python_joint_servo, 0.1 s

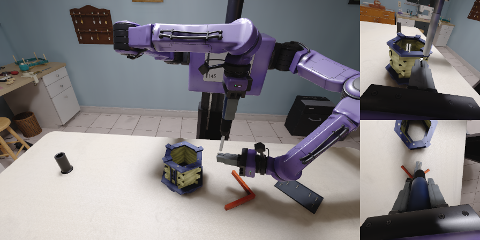R joints 109 24 89 106 72 111 131, 409 -9 342, 0 1 -100, -100 -7 0, 35. L joints 84 36 53 92 31 -57 61, 414 -8 145, -25 -95 -18, -97 26 0, 2. Torso joints 786. Base. Camera 889 -95 620, -82 -12 -56, -15 99 1
right.servo_j([1.900, 0.424, 1.554, 1.844, 1.264, 1.939, 2.291])
right.gripper.move(0.035)
left.servo_j([1.474, 0.630, 0.931, 1.613, 0.546, -0.993, 1.063])
left.gripper.move(0.002)
torso.move(0.786)
base.move(0.000, 0.000, 0.000)

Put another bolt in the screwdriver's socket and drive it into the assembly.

right.servo_j([1.885, 0.445, 1.544, 1.865, 1.254, 1.923, 2.295])
right.gripper.move(0.025)
left.gripper.move(0.003)
